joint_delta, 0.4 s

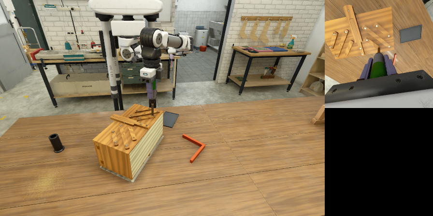R joints -63 100 75 102 -104 -102 78, 712 89 1056, 0 0 -100, -86 50 0, 31. Torso joints 638. Base. Camera 1335 30 1380, -83 14 -54, 15 99 2

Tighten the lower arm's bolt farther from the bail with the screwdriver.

R501497505500504503501469 B500500500
